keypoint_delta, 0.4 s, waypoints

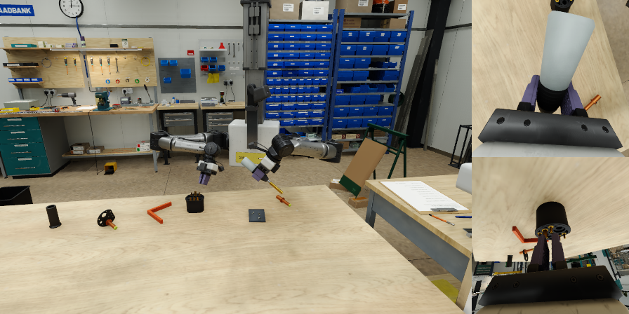R -171 563 1289, -28 87 -40, 83 1 -56, 9. L 94 446 1098, -54 82 21, 36 0 93, 37. Base. Camera 689, 0 32 95, 100 1 0

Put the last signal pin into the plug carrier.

R500387500497501503504501498 L500386499486501465514501535
